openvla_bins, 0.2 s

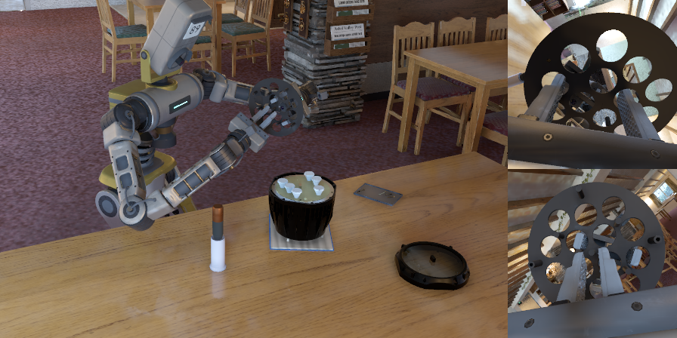R 45 -166 1737, 63 -63 45, 75 65 -15, 17. L 80 -173 1754, -47 37 -80, -45 -88 -15, 64. Base. Camera 991, 2 -90 -44

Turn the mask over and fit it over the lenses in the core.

119 136 122 128 128 128 39 129 127 130 128 128 128 125 128 128 128
